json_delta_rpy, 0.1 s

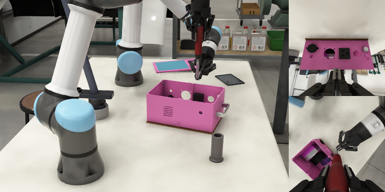R 414 153 321, 0 1 -100, 84 55 0, 37. L 420 178 136, -23 -86 -45, 97 -26 0, 2. Camera 427 -1422 690, -14 91 -38, 99 15 -2

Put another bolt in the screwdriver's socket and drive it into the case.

{"right": {"rotation": {"roll": 0.0, "pitch": 0.0, "yaw": 9.9}, "grip": 0.32}, "left": {"grip": 0.00}}
